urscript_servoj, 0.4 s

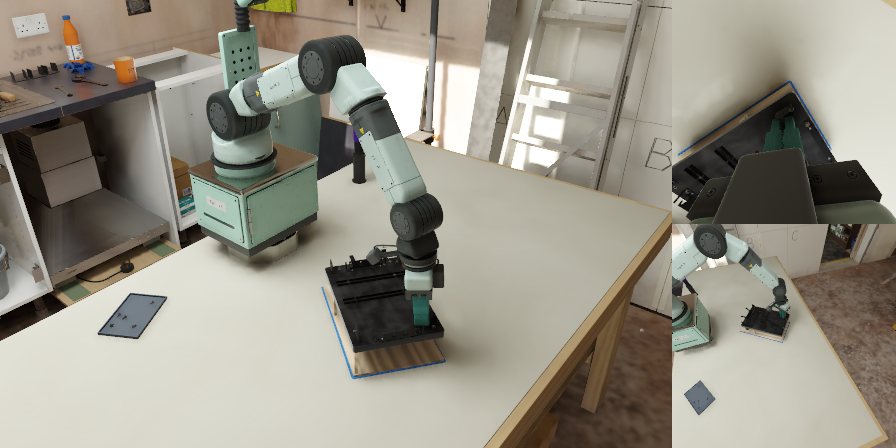R joints 4 57 -4 85 9 33 -45, 572 -87 91, 9 2 -100, 53 -85 3, 6. Camera 1074 -875 838, -59 64 -50, 75 66 -3
servoj([0.0704, 0.9998, -0.0642, 1.4836, 0.1570, 0.5799, -0.7787])
rq_move(238)

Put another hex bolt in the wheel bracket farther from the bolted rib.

servoj([0.0704, 1.0019, -0.0642, 1.4830, 0.1572, 0.5785, -0.7788])
rq_move(210)
